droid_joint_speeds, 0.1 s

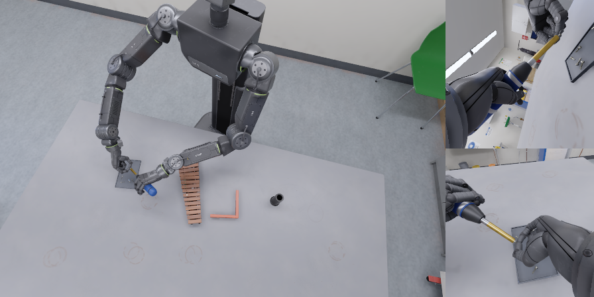R joints 48 33 -64 65 81 -41 35, 600 -129 71, -22 63 -74, 96 -1 -29, 0, tips 15 35 90, 16 45 91, 6 37 55, -8 35 49, -18 34 45. L joints 31 9 -49 68 -39 -17 40, 654 -7 103, 74 0 -67, -51 65 -56, 0, tips 14 -47 101, 17 -59 103, 4 -35 103, -10 -49 102, -23 -51 92. Torso joints 780. Base. Camera 698 381 1137, -36 -17 -92, -53 85 5

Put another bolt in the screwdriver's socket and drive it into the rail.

[0.00, 0.00, 0.00, 0.00, 0.00, 0.00, 0.00, 1.00, 0.000, 0.000, 0.000, 0.000, 0.000, 0.000, 0.000, 0.000, 0.000, 0.000, 0.000, 0.000, 0.000, 0.000, 0.000, -0.03, -0.04, 0.04, -0.04, -0.07, 0.03, 0.01, 1.00, 0.000, 0.000, 0.000, 0.000, 0.000, 0.000, 0.000, 0.000, 0.000, 0.000, 0.000, 0.000, 0.000, 0.000, 0.000, 0.000, 0.000, 0.000, 0.00]
